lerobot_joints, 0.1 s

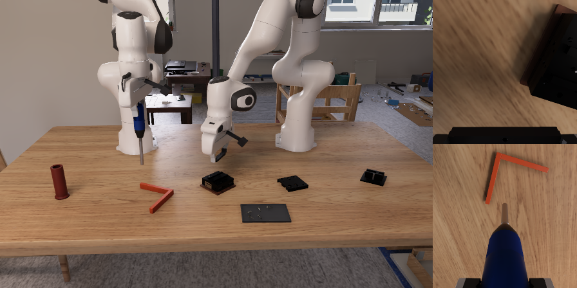R joints 10 -20 4 144 2 56 -68, 470 -260 306, 0 0 -100, 99 -17 0, 35. L joints 19 15 30 145 -19 23 -52, 335 -2 90, 0 0 -100, 88 -47 0, 77. Camera 1541 -49 631, -92 3 -38, 3 100 0
{"right_j1.pos": 9.5, "right_j2.pos": -20.2, "right_j3.pos": 4.1, "right_j4.pos": 144.1, "right_j5.pos": 1.6, "right_j6.pos": 55.8, "right_j7.pos": -67.7, "right_grip.pos": 43, "left_j1.pos": 19.4, "left_j2.pos": 14.9, "left_j3.pos": 30.2, "left_j4.pos": 145.4, "left_j5.pos": -18.6, "left_j6.pos": 23.0, "left_j7.pos": -52.0, "left_grip.pos": 96}

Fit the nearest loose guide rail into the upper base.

{"right_j1.pos": 9.5, "right_j2.pos": -20.3, "right_j3.pos": 4.1, "right_j4.pos": 144.1, "right_j5.pos": 1.6, "right_j6.pos": 55.9, "right_j7.pos": -67.7, "right_grip.pos": 0, "left_j1.pos": 17.4, "left_j2.pos": 18.2, "left_j3.pos": 30.6, "left_j4.pos": 140.2, "left_j5.pos": -21.0, "left_j6.pos": 25.2, "left_j7.pos": -61.6, "left_grip.pos": 85}
